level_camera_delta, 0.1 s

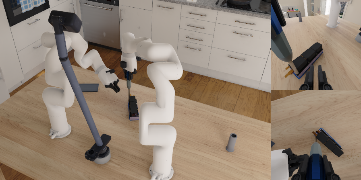R -45 1012 1517, 0 100 -1, 74 0 -67, 29. L -126 1107 1505, 61 44 -66, -73 0 -68, 8. Camera 1240, 0 60 80, 100 0 0

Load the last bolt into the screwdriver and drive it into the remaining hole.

R501502500500500500471 L500500500500500500501
